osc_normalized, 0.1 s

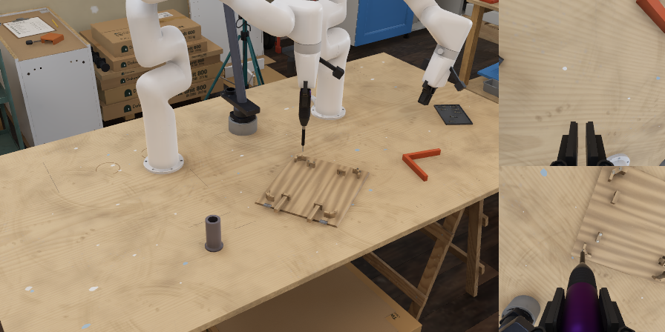R 281 46 226, 0 1 -100, 78 -63 -1, 35. L 319 535 115, -5 -32 -94, 24 -92 30, 8. Camera 1516 -924 983, -71 45 -54, 53 85 0

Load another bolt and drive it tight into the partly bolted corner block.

[0.000, 0.000, 0.000, 0.000, 0.000, 0.000, 0.99, -0.047, 0.135, -0.019, 0.035, 0.062, 0.124, 0.80]
